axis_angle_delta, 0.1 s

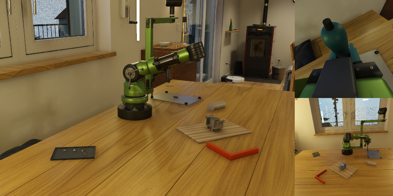R -76 325 900, -79 30 -53, 36 93 -1, 35. Camera 716 -1305 1244, -43 87 -26, 90 45 1

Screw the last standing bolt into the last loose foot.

position: 0.7 0.1 0.9; rotation: 0.00 0.00 -1.00 0.5; gripper: 0.0
